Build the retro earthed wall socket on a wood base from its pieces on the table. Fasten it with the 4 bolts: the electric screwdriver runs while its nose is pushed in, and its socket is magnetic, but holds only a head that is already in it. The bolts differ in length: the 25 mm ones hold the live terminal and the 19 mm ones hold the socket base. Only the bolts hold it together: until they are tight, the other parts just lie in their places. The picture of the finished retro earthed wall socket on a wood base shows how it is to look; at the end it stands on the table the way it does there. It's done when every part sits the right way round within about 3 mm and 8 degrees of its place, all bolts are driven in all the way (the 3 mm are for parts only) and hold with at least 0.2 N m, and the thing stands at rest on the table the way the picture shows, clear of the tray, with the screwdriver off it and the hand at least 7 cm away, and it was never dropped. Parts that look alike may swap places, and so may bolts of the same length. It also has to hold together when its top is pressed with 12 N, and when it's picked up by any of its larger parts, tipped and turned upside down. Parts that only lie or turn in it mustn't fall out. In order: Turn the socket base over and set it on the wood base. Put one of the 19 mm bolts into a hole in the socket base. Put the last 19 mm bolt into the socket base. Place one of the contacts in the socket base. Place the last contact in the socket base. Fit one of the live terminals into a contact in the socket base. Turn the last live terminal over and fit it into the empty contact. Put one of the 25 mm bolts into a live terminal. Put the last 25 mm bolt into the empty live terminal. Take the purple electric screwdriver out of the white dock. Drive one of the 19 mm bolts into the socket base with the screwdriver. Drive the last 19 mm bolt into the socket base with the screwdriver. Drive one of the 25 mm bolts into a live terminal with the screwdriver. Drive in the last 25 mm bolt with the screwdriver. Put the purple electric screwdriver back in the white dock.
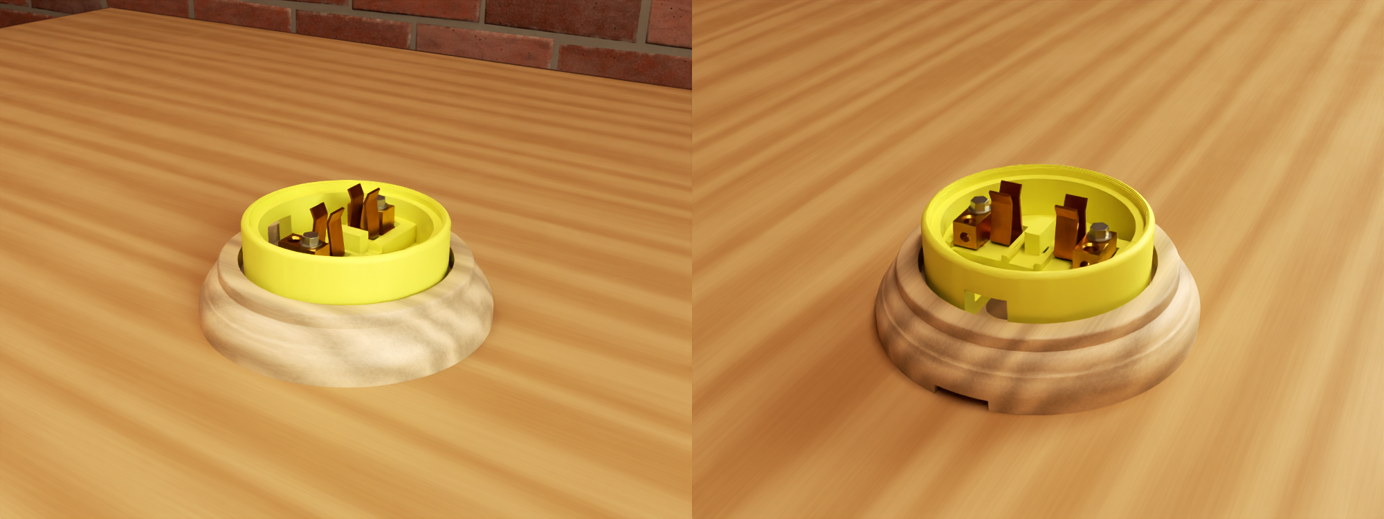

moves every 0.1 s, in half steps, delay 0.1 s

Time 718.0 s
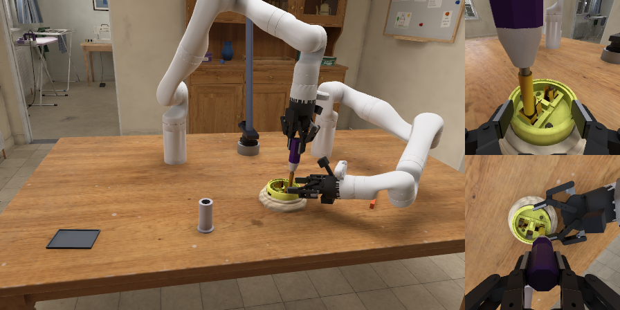C523 R550592489499600500565500424032e487487527 L552627494415524547548500588076e665583516

hold
hold
R500512500
hold
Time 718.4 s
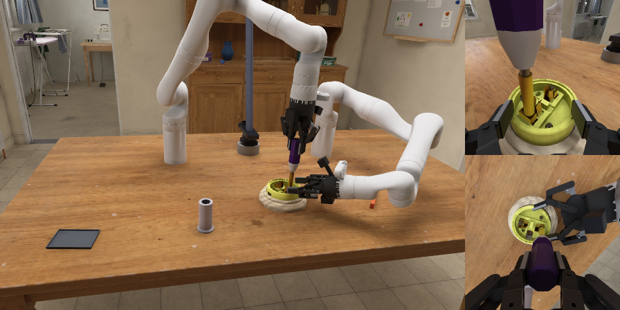C523 R550593489499600500565501424032e488487527 L552627494415524547548500588076e665583516

R500512500
R498512500
R498512500
R498514500
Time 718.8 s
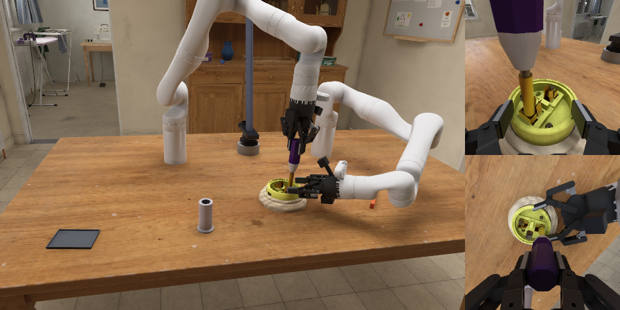C523 R550593489499600500565500424032e488487527 L552627494415524547548500588076e665583516

hold
hold
hold
hold
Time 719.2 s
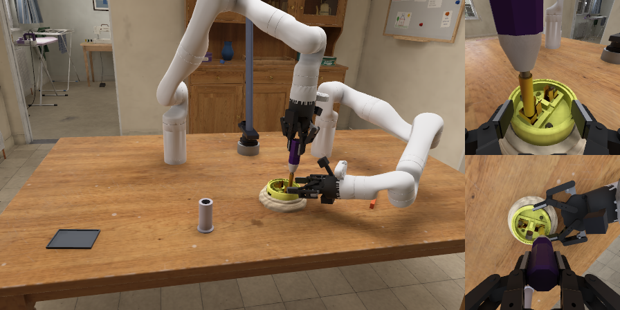C523 R550593489499600500565500424032e488487527 L552627494415524547548500588076e665583516

hold
R500512500
hold
hold
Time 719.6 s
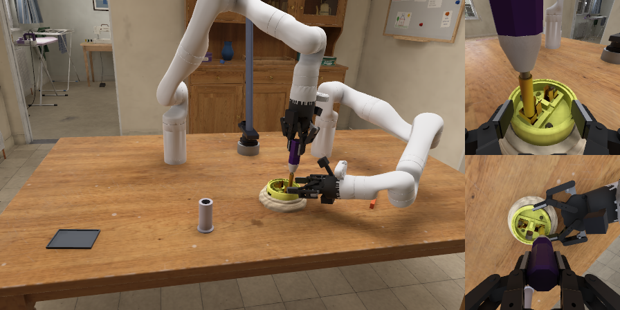C523 R550593489499600500565501424032e488487526 L552627494415524547548500588076e665583516

hold
hold
hold
hold
